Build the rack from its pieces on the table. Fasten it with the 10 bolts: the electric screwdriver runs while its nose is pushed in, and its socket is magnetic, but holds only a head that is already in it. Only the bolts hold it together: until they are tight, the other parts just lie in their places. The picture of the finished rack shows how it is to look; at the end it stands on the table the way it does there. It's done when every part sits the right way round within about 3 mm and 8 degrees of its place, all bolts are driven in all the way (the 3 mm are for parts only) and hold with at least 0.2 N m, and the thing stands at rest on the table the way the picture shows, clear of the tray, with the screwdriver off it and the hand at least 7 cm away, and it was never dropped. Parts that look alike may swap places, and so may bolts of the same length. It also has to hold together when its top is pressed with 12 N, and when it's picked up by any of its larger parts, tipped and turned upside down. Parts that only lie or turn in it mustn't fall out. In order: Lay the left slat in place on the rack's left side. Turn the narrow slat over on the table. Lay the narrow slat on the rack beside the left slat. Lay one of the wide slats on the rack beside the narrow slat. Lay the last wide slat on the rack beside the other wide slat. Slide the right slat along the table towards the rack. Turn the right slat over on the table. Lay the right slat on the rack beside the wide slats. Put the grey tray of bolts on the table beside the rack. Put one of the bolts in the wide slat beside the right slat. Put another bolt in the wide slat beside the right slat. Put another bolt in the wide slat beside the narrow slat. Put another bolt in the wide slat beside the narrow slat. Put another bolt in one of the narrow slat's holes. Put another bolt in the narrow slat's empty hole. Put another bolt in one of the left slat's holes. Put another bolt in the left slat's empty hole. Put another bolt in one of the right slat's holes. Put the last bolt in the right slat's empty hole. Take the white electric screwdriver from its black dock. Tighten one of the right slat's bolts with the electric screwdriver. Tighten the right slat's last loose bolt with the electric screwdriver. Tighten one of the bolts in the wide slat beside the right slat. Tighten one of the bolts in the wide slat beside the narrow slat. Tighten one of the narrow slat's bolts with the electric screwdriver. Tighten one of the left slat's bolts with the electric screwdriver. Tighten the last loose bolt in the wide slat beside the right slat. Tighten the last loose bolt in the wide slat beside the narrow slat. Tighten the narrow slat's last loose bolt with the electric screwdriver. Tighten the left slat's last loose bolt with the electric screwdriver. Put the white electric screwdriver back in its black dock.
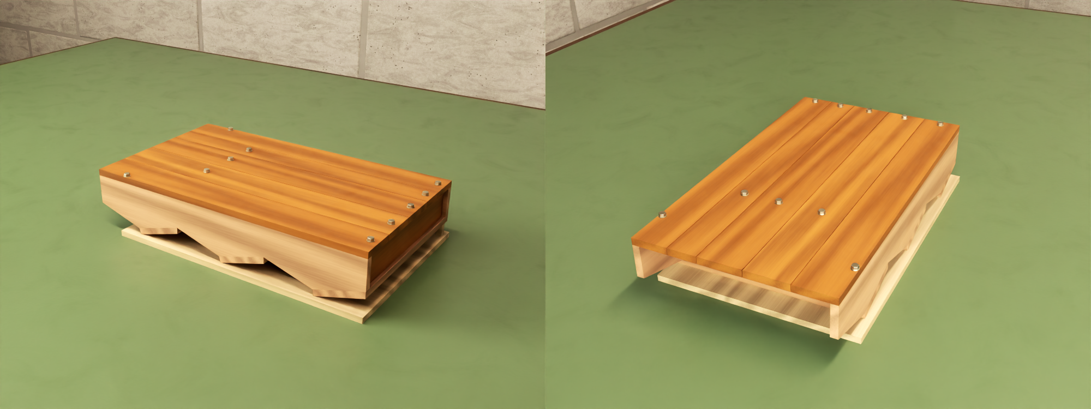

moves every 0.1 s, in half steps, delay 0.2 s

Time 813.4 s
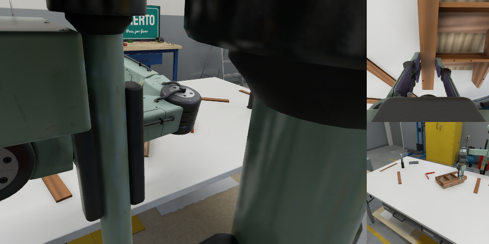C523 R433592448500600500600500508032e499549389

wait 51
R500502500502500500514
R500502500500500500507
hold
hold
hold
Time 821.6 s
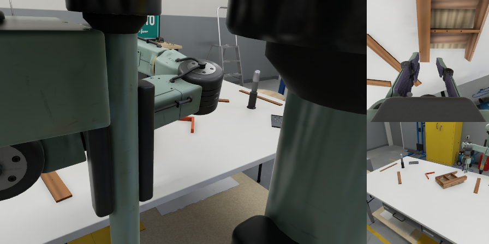C523 R439578434500600500600500508039e512533383

B499481500
B499480500
B499478499
B499476499
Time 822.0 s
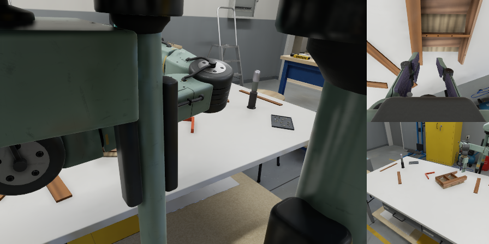C523 R445578438500600500600500508039e518533387

B499474500
B499473500
B499471500
B498470500
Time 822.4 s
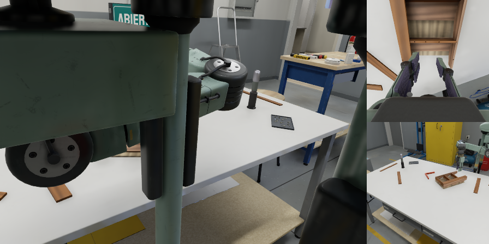C523 R454578443500600500600500508039e528533392

B498469500
B499468499
B499466499
B499465500
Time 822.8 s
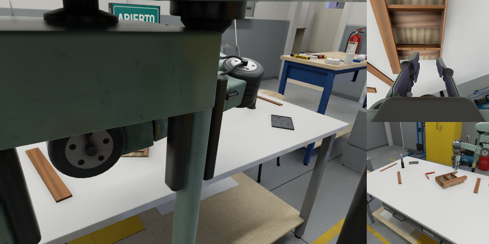C523 R465577449500600500600500508039e539533399

B498463500
B498461500
B498460500
B499460500
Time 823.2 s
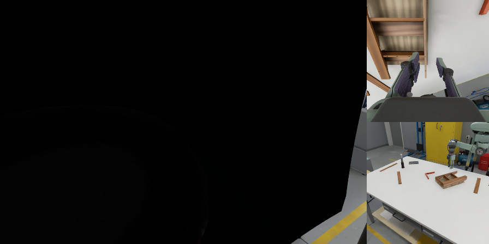C523 R478578457500600500600500508039e552533407

B498460499
B498459499
B498457500
B498456500
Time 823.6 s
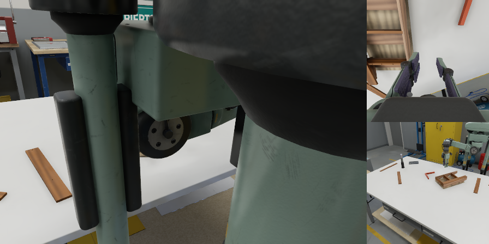C523 R493578466500600500600500508039e567533416

B498456500
B498454499
B498454499
B498454499
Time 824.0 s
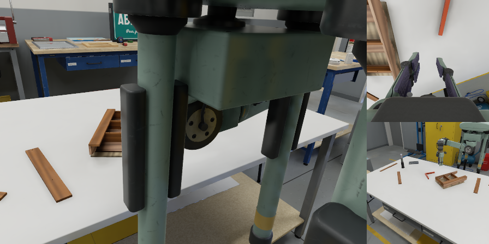C523 R509577476500600500600500508039e583533426

B498453500
B498453500
B498453500
B498452500
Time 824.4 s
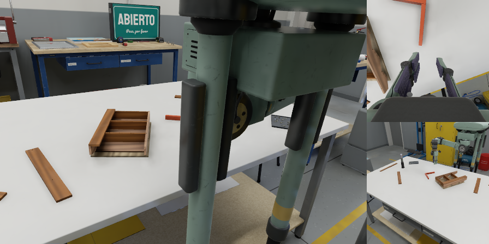C523 R528578487500600500600500508039e600533436

B498452500
B498452499
B498451499
B498451499
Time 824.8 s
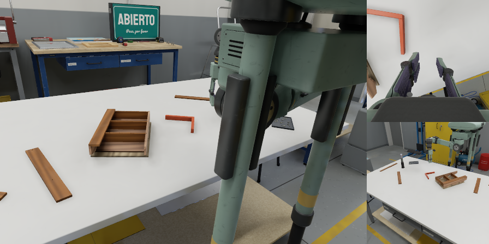C523 R546578498500600500600500508039e618533446

B498452500
B498453500
B498452500
B498453499
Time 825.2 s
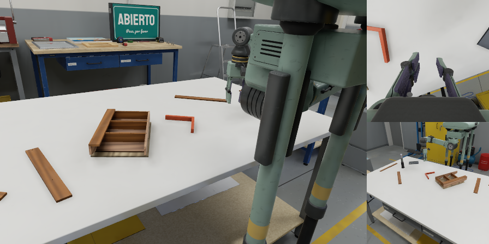C523 R561578507500600500600500508039e636533457

B498452499
B498453500
B498454500
B498454500
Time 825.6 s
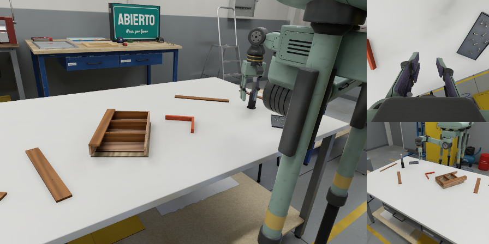C523 R579578518500600500600500507039e653533467

B498454499
B498455499
B498456500
B499457500
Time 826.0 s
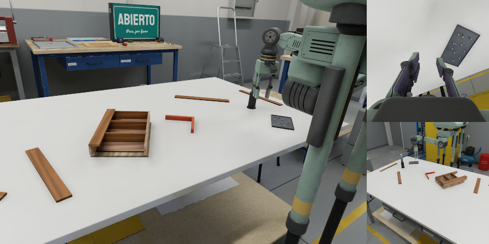C523 R596578527500600500600500507039e670533476

B499458500
B498459499
B498460500
B498461500
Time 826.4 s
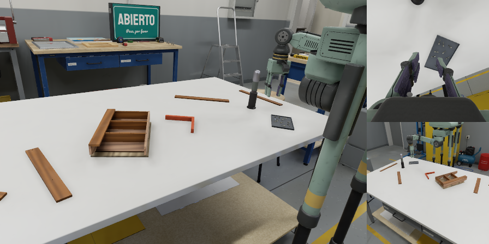C523 R611578537500600500600500507039e685533486

B499463500
B499464499
B498464499
B498466500
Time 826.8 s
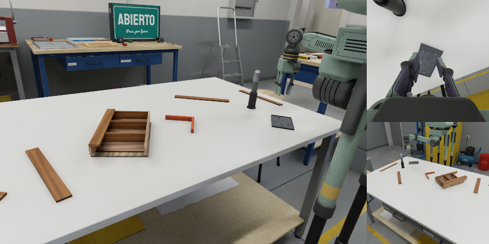C523 R627578546500600500600500507039e699533494

B498467500
B499469500
B499471500
B499471500
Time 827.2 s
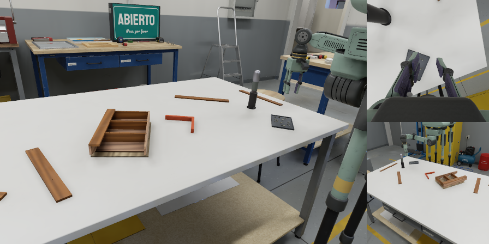C523 R638578552500600500600500507039e711533501

B499473500
B499474499
B499476499
B499479500
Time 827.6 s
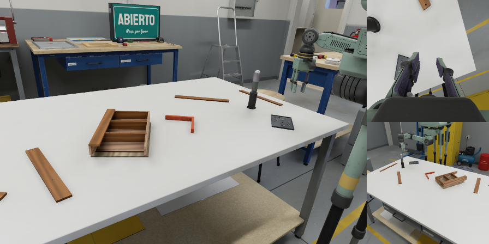C523 R648578558500600500600500507039e721533507

B499480500
B499482500
B499483500
B500485500
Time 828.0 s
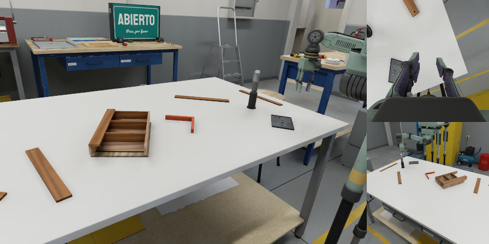C523 R656578563500600500600500507039e729533511

B500486500
B500488500
B499490500
B499493500
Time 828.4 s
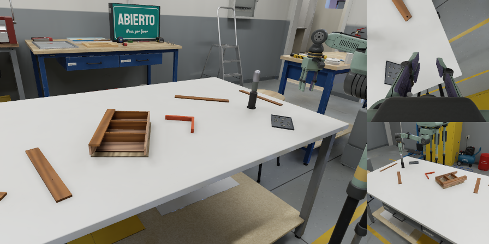C523 R661578566500600500600500507039e733533514

B500495500
B500496500
hold
hold
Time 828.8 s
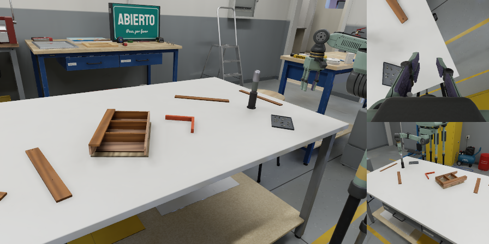C523 R664578567500600500600500507039e736533515

hold
hold
hold
hold
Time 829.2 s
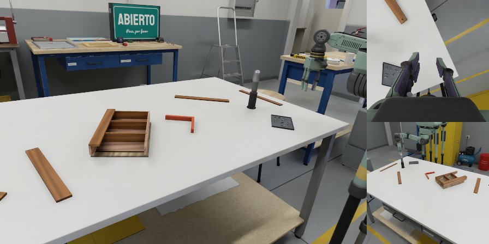C523 R664578568500600500600500507039e736533515

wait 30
R500496500
R498484500e499466494
R494482505500496500500e492454497
R482494519500486500500
